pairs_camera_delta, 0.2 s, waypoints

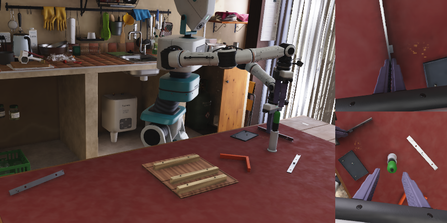R 543 -43 1770, -5 95 31, 12 31 -94, 56. L 585 112 2083, -6 95 30, -76 15 -63, 4. Base. Camera 702, 5 -95 -29

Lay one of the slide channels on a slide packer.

R: position x=-17 y=-10 z=+3 rotation rx=+4.0 ry=+3.0 rz=-0.4 grip=-27 | L: position x=-1 y=-19 z=-7 rotation rx=-0.4 ry=+0.1 rz=-0.2 grip=-3 | base forward=+0 left=+0 turn_left=+0.0
